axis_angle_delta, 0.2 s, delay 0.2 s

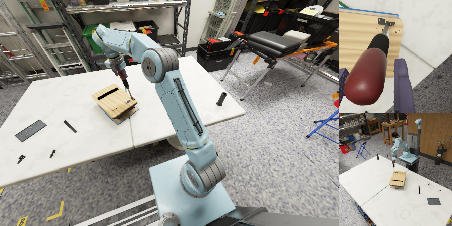R 640 207 298, 4 -13 -99, -67 -74 7, 56. Base. Camera 11 159 674, 59 -21 -78, -34 -94 0

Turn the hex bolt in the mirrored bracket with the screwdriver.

position: 0.1 -0.2 -0.7; rotation: 0.60 0.80 -0.02 6.0
